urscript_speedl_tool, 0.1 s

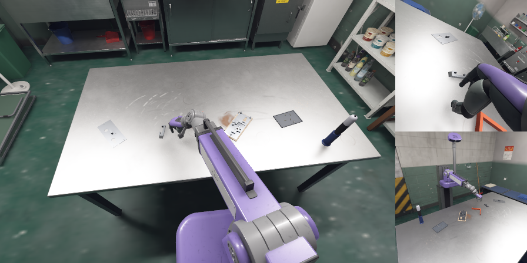R -113 813 554, -6 100 -3, -79 -3 62, 19, tips 15 21 122, 15 74 123, 6 37 87, -9 31 78, -18 33 70. Base. Head -6 55. Camera 894, 0 82 57, 100 0 0

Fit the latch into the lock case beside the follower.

speedl(in_tool([0.022, 0.018, 0.002, 0.00, 0.00, 0.70]), a=5)
rq_move(202)
set_thumb([0.000, 0.000, 0.000])
set_index([0.000, 0.000, 0.000])
set_middle([0.000, 0.000, 0.000])
set_ring([0.000, 0.000, 0.000])
set_little([0.000, 0.000, 0.000])
set_base([0.000, 0.000, 0.00])
set_head([0.00, 0.00])
